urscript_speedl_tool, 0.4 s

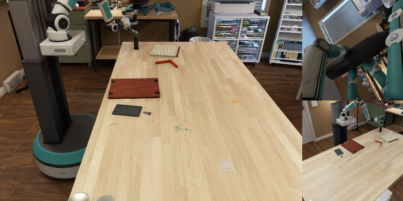R -141 502 2133, 65 2 76, -76 0 65, 31, tips 0 -24 145, 95 -31 143, 14 18 145, -14 19 145, -90 -29 145. Base. Camera 1505, 0 52 86, 100 0 0

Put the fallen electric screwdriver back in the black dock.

speedl(in_tool([0.025, 0.002, 0.001, 0.00, 0.00, 0.00]), a=5)
rq_move(229)
set_thumb([0.000, 0.000, 0.000])
set_index([0.000, 0.000, 0.000])
set_middle([0.000, 0.000, 0.000])
set_ring([0.000, 0.000, 0.000])
set_little([0.000, 0.000, 0.000])
set_base([0.000, 0.000, 0.000])
